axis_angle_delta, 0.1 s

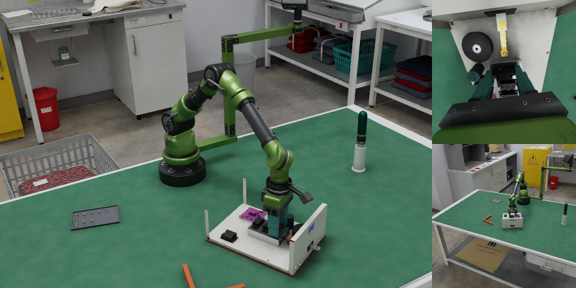R 489 77 57, 0 0 -100, 53 -85 0, 47. Camera 1417 -569 905, -79 40 -46, 47 88 -4

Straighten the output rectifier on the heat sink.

position: 0.0 0.0 0.0; gripper: 4.4
